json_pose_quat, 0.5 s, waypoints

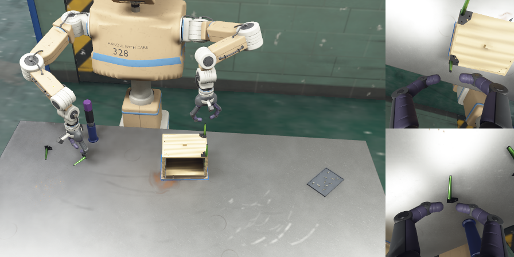R 394 -221 63, -5 4 -100, -63 -78 0, 21, tips 0 -19 130, 0 18 130. L 326 330 225, -1 4 -100, 34 -94 -4, 33, tips 0 25 130, 0 -25 131. Base. Camera 1726 316 1416, -75 -2 -66, -5 100 3
{"right": {"position": [0.394, -0.221, 0.063], "rotation": [0.011, -0.942, 0.334, 0.031], "gripper": 0.021, "thumb": [0.000, -0.019, 0.130], "index": [0.000, 0.018, 0.130]}, "left": {"position": [0.326, 0.330, 0.225], "rotation": [0.020, -0.985, -0.172, 0.003], "gripper": 0.033, "thumb": [0.000, 0.025, 0.130], "index": [0.000, -0.025, 0.131]}, "base": [0.000, 0.000, 0.000]}

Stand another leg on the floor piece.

{"right": {"position": [0.393, -0.223, -0.001], "rotation": [0.011, -0.941, 0.338, 0.031], "index": [0.000, 0.019, 0.130]}, "left": {"position": [0.325, 0.330, 0.225]}}
